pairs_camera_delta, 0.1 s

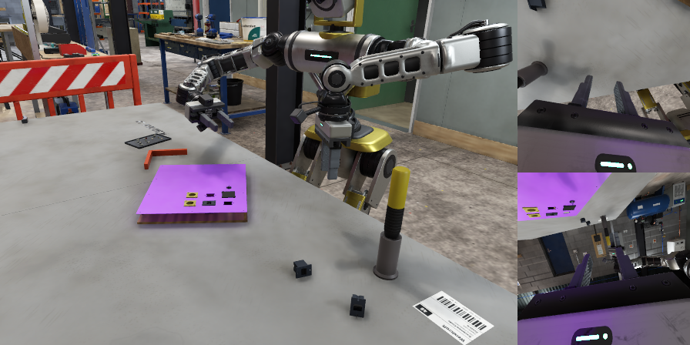R -105 -136 1129, 60 54 -59, 78 -24 57, 43. L 159 -6 891, 0 92 39, -14 -39 91, 40. Base. Camera 485, 0 -92 -39

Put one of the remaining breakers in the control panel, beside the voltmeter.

R: position x=+4 y=+3 z=-6 rotation rx=-0.3 ry=-1.0 rz=-0.4 | L: position x=+8 y=+0 z=-1 rotation rx=+0.0 ry=-0.7 rz=-0.3 | base forward=+21 left=-2 turn_left=-5.5
